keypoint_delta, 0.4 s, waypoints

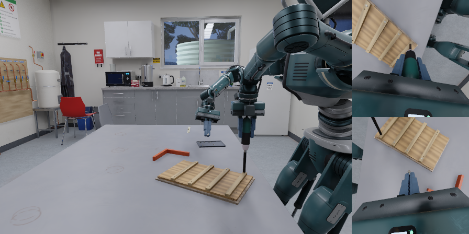R 143 279 1025, -9 79 -61, -97 -21 -14, 2. L 256 224 813, 0 100 1, 100 0 -8, 30. Base. Camera 404, 0 19 98, 100 1 0

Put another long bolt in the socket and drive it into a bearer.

R499500500497499500505501501 L499506499469500503530500498 B500500500
